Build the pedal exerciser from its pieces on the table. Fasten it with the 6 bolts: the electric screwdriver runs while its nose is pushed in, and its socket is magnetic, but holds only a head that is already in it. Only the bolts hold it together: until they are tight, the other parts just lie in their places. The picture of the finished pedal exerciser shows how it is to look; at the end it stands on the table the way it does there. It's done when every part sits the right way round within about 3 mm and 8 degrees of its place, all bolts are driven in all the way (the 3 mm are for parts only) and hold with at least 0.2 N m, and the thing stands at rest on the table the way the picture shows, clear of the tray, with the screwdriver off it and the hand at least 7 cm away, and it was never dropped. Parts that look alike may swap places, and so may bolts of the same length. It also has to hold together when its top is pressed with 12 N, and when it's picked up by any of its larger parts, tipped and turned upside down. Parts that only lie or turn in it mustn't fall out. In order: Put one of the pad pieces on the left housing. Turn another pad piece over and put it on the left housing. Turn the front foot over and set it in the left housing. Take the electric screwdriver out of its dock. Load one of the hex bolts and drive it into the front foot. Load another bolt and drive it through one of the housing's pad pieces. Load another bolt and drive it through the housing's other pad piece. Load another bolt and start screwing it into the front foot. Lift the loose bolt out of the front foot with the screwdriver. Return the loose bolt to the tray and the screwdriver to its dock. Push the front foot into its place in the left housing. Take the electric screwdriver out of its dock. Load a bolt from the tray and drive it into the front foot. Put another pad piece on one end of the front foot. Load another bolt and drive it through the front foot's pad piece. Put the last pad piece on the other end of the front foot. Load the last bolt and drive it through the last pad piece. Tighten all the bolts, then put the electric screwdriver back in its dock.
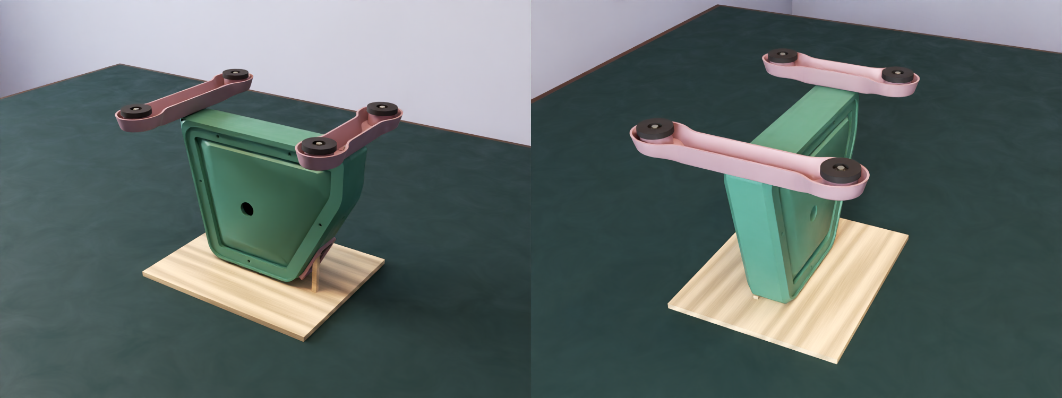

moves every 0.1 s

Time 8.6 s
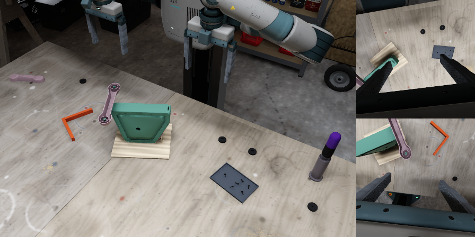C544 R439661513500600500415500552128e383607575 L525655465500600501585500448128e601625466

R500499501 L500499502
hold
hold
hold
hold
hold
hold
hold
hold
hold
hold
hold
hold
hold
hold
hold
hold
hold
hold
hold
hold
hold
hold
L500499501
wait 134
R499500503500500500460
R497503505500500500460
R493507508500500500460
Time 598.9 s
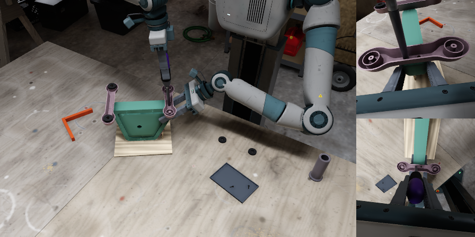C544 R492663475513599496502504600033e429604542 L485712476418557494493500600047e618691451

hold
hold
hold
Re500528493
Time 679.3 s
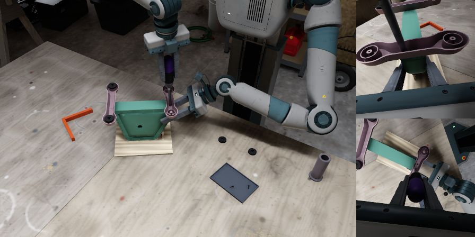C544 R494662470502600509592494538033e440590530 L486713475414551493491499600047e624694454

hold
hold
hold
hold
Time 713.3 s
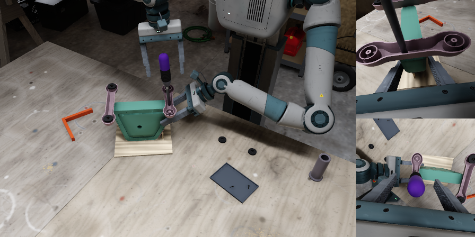C544 R491661474509599491400508495100e429604542 L486714476418557493492500600066e620691453

hold
hold
hold
hold
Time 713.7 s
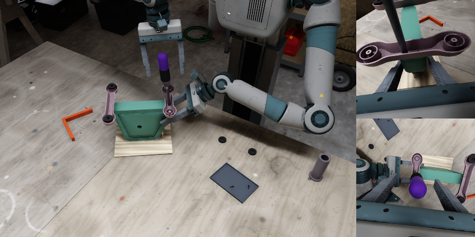C544 R491661474509599491400508495100e429604542 L486714476418557493492500600066e620691453

hold
hold
hold
hold
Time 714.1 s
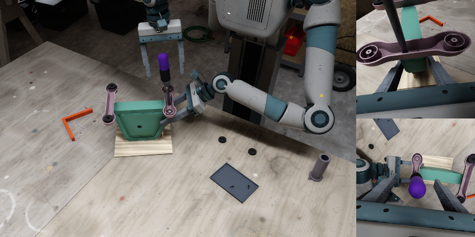C544 R491661474509599491400508495100e429604542 L486714476418557493492500600066e620691453

hold
hold
hold
hold
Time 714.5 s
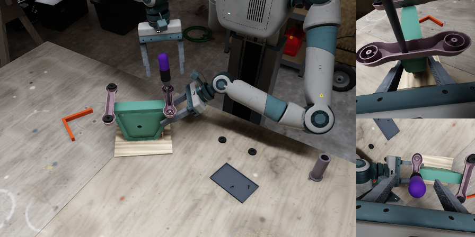C544 R491661474509599491400508495100e429604542 L486714476418557493492500600066e620691453

hold
hold
hold
hold
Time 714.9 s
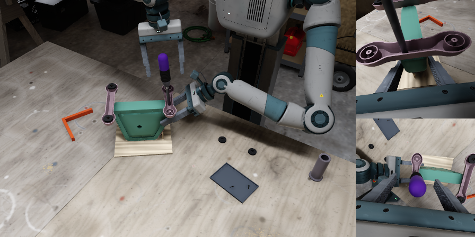C544 R491661474509599491400508495100e429604542 L486714476418557493492500600066e620691453

hold
hold
hold
hold
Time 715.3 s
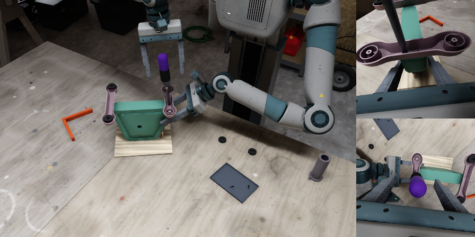C544 R491661474509599491400508495100e429604542 L486714476418557493492500600066e620691453

hold
L501500500
L501503500
L502507501500500499500
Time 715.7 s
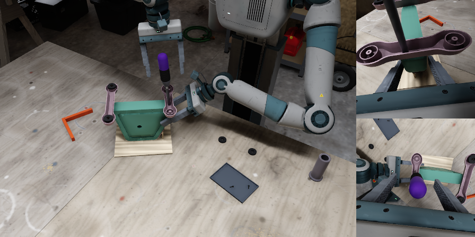C544 R491661474509599491400508495100e429604542 L486715476418557493492500600066e620692453

L504515501500500498500e502499500
L505521502500500497500
L506527501501500496500
L506529500501500496500
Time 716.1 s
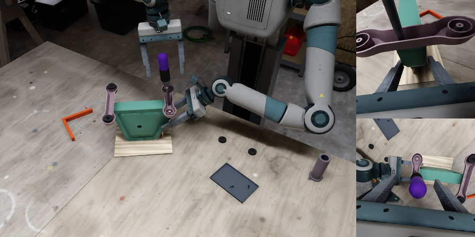C544 R491661474509599491400508495100e429604542 L487720476420559493492500600066e621692453

L505529501501500496500
L505528501500500496500
L504528502500500496500
L504527501500500496500
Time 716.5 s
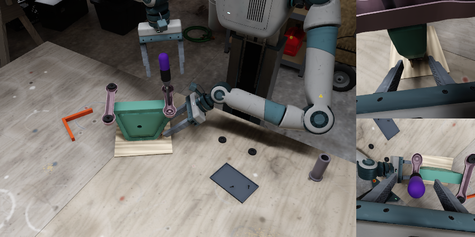C544 R491661474509599491400508495100e429604542 L489730476423563494492500600066e622694455

L504522501
L503515501500500498500
hold
L501503501500500499500
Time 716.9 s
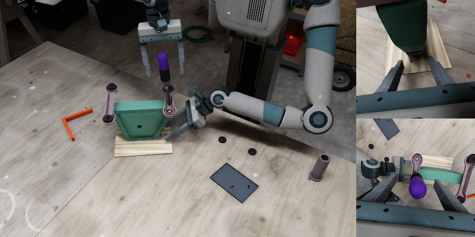C544 R491661474509599491400508495100e429604542 L489735476424565494492500600066e622696457

L500500501
hold
hold
hold
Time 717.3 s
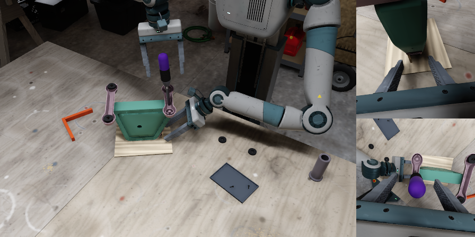C544 R491661474509599491400508495100e429604542 L489736476425566494492500600066e622695457

hold
hold
L501501500
L501503500e499498498
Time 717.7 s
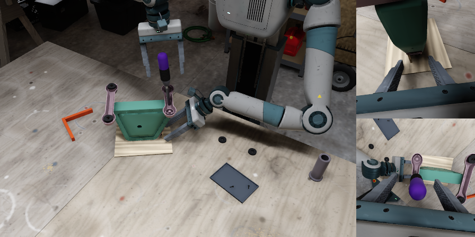C544 R491661474509599491400508495100e429604542 L489736476425566494492500600066e622695457

L500504500
L500505500
L500505500
L501505501
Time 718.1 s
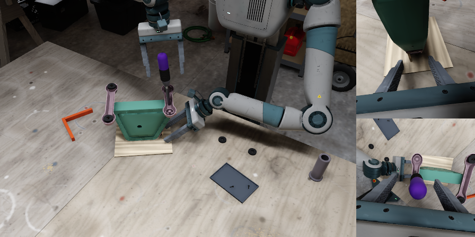C544 R491661474509599491400508495100e429604542 L489738476425566494492500600066e621695457

L501505501
L501505502
L501506501
L501499501
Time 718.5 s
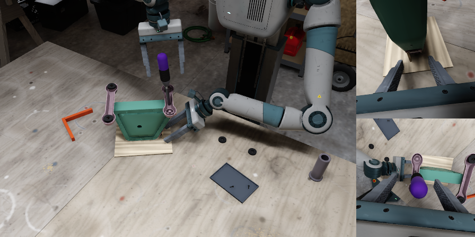C544 R492661474509599491400508495100e429604542 L489738476424565494492500600066e622696457

hold
hold
hold
hold
